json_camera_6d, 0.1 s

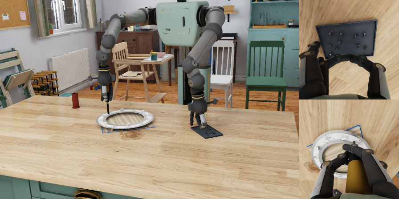R -236 -4 1829, 5 97 25, 8 -25 96, 21, tips 0 -5 143, 23 -6 141, 0 34 147, -23 -8 140. L 248 135 1602, 14 94 31, 19 28 -94, 0, tips 0 9 128, 23 -78 145, 0 -5 130, -23 -77 145. Base. Camera 622, -4 -96 -28
{"right": {"position": [-0.236, -0.004, 1.829], "rotation": [-0.995, 0.026, 0.092, 0.082, -0.250, 0.965], "gripper": 0.021, "thumb": [0.000, -0.005, 0.143], "index": [0.023, -0.006, 0.141], "middle": [0.000, 0.034, 0.147], "ring": [-0.023, -0.008, 0.140]}, "left": {"position": [0.248, 0.135, 1.602], "rotation": [0.971, -0.189, 0.144, 0.194, 0.284, -0.939], "gripper": 0.000, "thumb": [0.000, 0.009, 0.128], "index": [0.023, -0.078, 0.145], "middle": [0.000, -0.005, 0.130], "ring": [-0.023, -0.077, 0.145]}, "base": [0.000, 0.000, 0.000]}

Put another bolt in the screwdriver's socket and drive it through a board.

{"right": {"position": [-0.235, 0.003, 1.835], "rotation": [-0.995, 0.029, 0.093, 0.082, -0.259, 0.962], "gripper": 0.007, "thumb": [0.000, 0.016, 0.130], "index": [0.023, -0.007, 0.140], "middle": [0.000, 0.010, 0.141], "ring": [-0.023, -0.008, 0.140]}, "left": {"position": [0.247, 0.136, 1.602], "rotation": [0.971, -0.190, 0.143, 0.194, 0.285, -0.939], "gripper": 0.000, "thumb": [0.000, 0.005, 0.126], "index": [0.023, -0.078, 0.145], "middle": [0.000, 0.001, 0.126], "ring": [-0.023, -0.077, 0.145]}, "base": [0.000, 0.000, 0.000]}
